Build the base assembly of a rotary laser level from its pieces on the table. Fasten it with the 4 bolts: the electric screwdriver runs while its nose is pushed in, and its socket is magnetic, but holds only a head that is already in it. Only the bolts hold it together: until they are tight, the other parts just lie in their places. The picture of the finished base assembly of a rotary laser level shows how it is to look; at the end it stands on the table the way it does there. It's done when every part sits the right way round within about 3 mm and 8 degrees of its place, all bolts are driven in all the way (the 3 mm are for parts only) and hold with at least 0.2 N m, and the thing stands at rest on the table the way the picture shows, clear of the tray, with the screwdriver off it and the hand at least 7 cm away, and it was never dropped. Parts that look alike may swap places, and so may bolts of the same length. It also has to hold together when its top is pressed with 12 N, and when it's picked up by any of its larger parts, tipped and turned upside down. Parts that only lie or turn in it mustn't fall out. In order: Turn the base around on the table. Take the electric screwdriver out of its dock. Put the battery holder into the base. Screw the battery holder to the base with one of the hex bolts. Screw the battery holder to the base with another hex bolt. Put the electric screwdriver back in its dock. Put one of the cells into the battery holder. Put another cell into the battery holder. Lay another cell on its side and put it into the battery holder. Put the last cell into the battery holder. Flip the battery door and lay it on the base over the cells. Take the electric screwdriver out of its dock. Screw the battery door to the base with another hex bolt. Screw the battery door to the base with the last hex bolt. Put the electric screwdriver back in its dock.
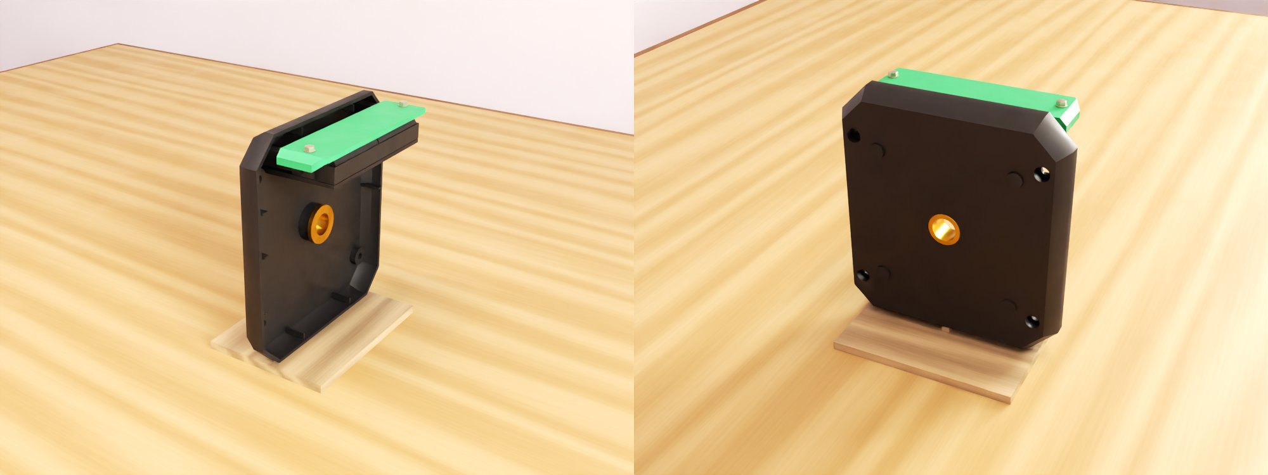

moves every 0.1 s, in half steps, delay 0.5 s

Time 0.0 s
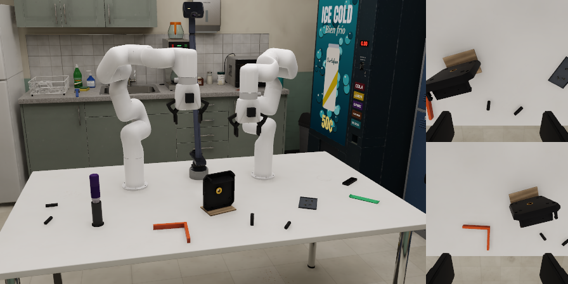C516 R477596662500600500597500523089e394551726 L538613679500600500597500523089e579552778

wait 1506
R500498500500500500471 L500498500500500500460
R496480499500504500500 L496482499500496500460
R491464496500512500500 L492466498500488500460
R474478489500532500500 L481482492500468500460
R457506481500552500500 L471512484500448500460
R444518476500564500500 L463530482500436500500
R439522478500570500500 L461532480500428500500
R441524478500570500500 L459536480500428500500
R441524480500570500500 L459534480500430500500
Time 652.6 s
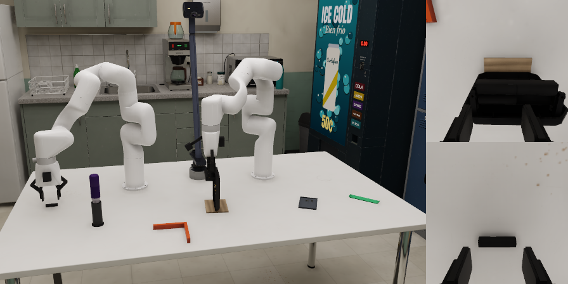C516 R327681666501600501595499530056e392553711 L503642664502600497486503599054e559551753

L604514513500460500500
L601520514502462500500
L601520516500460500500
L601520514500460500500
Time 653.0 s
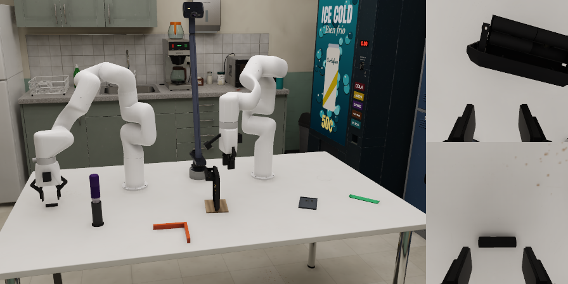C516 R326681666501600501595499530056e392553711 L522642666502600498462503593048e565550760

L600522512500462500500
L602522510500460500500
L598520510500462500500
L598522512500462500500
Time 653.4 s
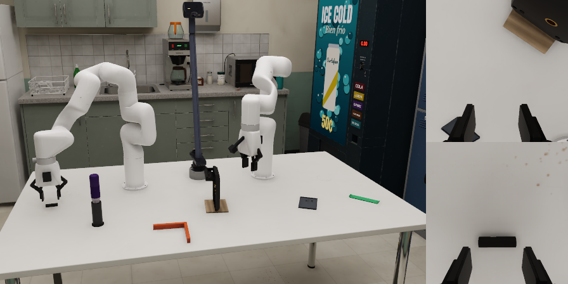C516 R327681666501600501595499530056e392553711 L544645669501600499437502578048e570550768

L602522512500462500500
L605520513500460500500
L602518512500460500500
L599518514500460498500
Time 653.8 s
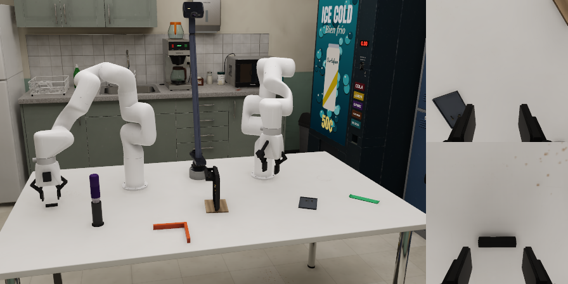C516 R327681666501600501595499530056e392553711 L567649672501600499416501554048e572551772

L601520514500460498500
L605518513498460500500
L605518515500462500500
L603516515500462500500
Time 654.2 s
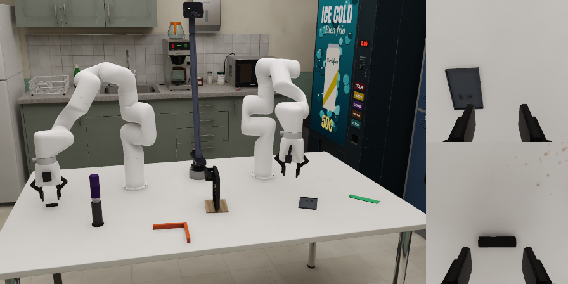C516 R327681666501600501595499530056e392553711 L589654675500600499404501527048e572551771

L603518515500460500500
L603518515498460500500
L599522514500460500500
L599522514500462498500
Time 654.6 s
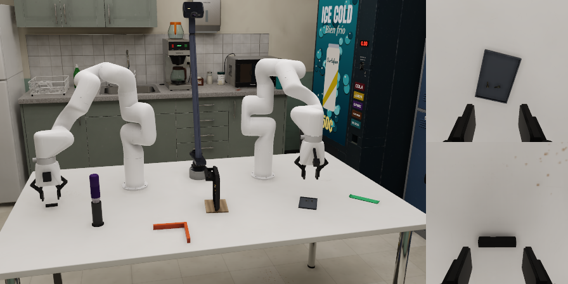C516 R327681666500600501595499530056e392553711 L611658678500600500400500497048e572550765

L599522514500462498500
L605522515500460500500e527528428
L600520512500462500500
L598520512500462500500
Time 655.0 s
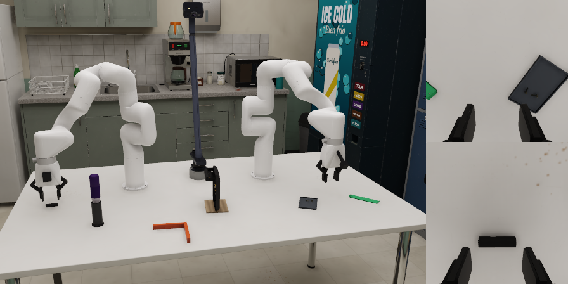C516 R327681666500600501595499530056e392553711 L634662681500600500405500468048e575551754

L595520513498462500500
L580526508498468498500
L568532506500474498500
L546538505500482500500
